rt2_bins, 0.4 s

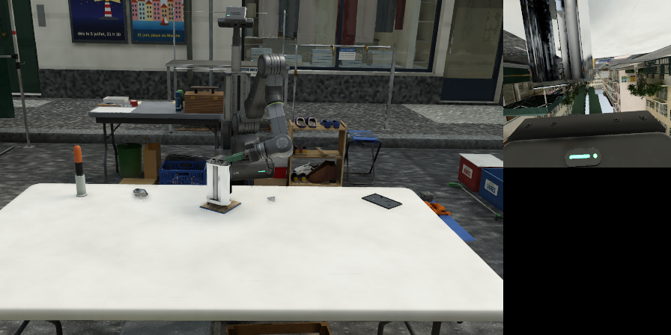R 521 -183 982, -27 -92 -28, 96 -29 0, 6. Base. Camera 2240 -551 1518, -92 25 -31, 25 97 2

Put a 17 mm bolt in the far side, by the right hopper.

0 128 127 125 128 128 128 255 128 128 128
